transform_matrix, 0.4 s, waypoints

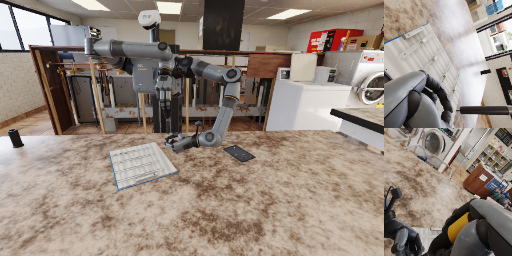R 409 217 1027, 4 3 -100, 98 18 5, 27, tips 17 27 123, 26 70 124, 6 70 124, -14 42 56. L 409 218 861, -53 -85 3, -72 46 53, 0, tips 17 -40 107, 24 -49 108, 6 -44 70, -13 -41 62. Base. Camera 1150 526 1245, -90 -23 -38, -26 97 2
right matrix: -0.184 0.982 0.045 0.409 0.983 0.182 0.028 0.217 0.020 0.049 -0.999 1.027; gripper: 0.027; thumb: 0.017 0.027 0.123; index: 0.026 0.070 0.124; middle: 0.006 0.070 0.124; ring: -0.014 0.042 0.056
left matrix: 0.461 -0.715 -0.525 0.409 -0.255 0.460 -0.851 0.218 0.850 0.526 0.029 0.861; gripper: 0.000; thumb: 0.017 -0.040 0.107; index: 0.024 -0.049 0.108; middle: 0.006 -0.044 0.070; ring: -0.013 -0.041 0.062
base: 0.000 0.000 0.000

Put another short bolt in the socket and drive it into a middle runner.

right matrix: -0.183 0.982 0.045 0.409 0.983 0.182 0.028 0.217 0.020 0.050 -0.999 1.028; gripper: 0.012; thumb: 0.021 0.060 0.110; index: 0.026 0.053 0.120; middle: 0.005 0.053 0.117; ring: -0.013 0.042 0.056
left matrix: 0.461 -0.715 -0.525 0.408 -0.256 0.460 -0.851 0.218 0.850 0.526 0.029 0.861; thumb: 0.018 -0.040 0.106; index: 0.024 -0.049 0.107; ring: -0.013 -0.041 0.063
base: 0.000 0.000 0.001
